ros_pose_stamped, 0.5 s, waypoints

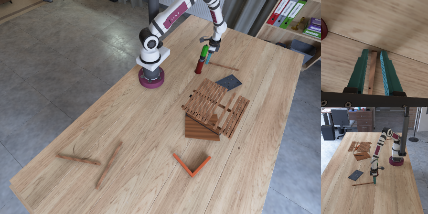R 235 356 14, 0 0 -100, -24 97 0, 24. Camera 410 -489 725, -28 41 -87, 82 57 0
pose: {position: {x: 0.2352, y: 0.3557, z: 0.0139}, orientation: {x: -0.123, y: 0.992, z: 0.000, w: 0.001}}
gripper: {position: 0.0241}

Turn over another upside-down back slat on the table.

pose: {position: {x: 0.2362, y: 0.3557, z: 0.0139}, orientation: {x: -0.123, y: 0.992, z: -0.002, w: -0.003}}
gripper: {position: 0.0081}
